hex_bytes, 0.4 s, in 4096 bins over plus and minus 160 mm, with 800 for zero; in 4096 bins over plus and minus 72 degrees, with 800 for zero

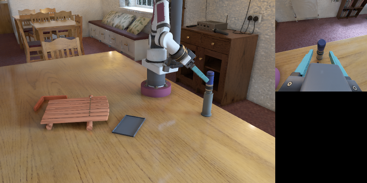R 273 359 953, 71 69 11, 16 0 -99, 56. Camera 550, -1 41 91, 100 1 0

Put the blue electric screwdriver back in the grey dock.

7587FB6987FC79C8004B8
